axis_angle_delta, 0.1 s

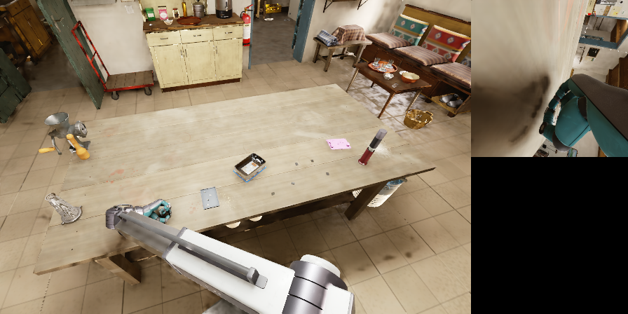R 555 305 11, -39 -74 -54, 89 -45 -4, 0, tips 18 36 104, 19 58 104, 7 33 72, -8 29 66, -17 30 58. Base. Camera 30 151 904, 66 -19 -73, -27 -96 0

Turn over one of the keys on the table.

position: 0.4 0.8 -0.3; rotation: -0.92 0.11 0.37 0.8; thumb: 0.0 0.3 -0.3; index: 0.1 -0.5 -0.3; middle: 0.0 0.0 0.0; ring: 0.0 0.0 -0.2; little: 0.1 0.0 0.2
base: 0.0 0.0 0.0
